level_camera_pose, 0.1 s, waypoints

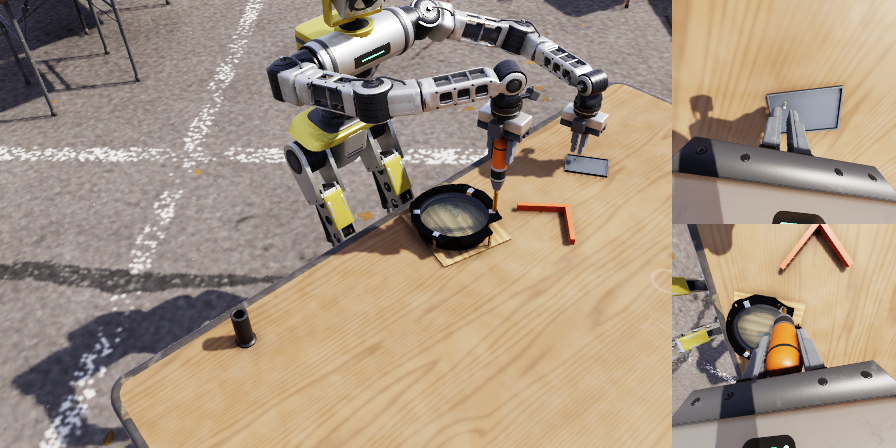R 315 957 1220, 1 100 0, 74 0 -67, 36. L 592 1143 1469, -1 100 -1, 77 0 -63, 10. Base. Camera 1188, -5 68 73, 100 8 0
R579739555501600500574500433036 L648786617499600499577500437010 B500500500

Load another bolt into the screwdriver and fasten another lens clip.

R579740555501600500575499434026 L648786617499600498577500437010
